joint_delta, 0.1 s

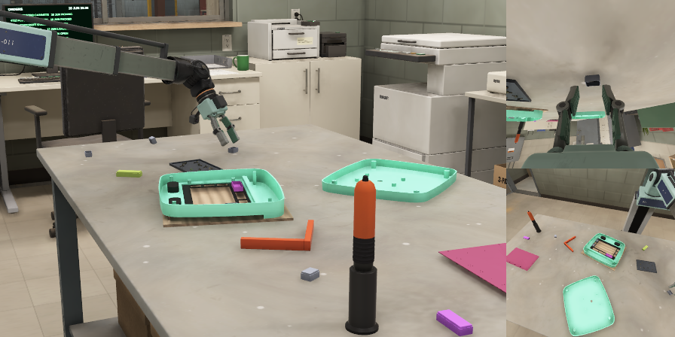R joints -22 78 187 187 -37 -75 91, 869 184 41, 28 -50 -82, 87 49 0, 40. Torso joints 675. Base. Camera 70 -1856 473, 38 89 -23, 92 -40 -1

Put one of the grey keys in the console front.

R506509510510522416618497
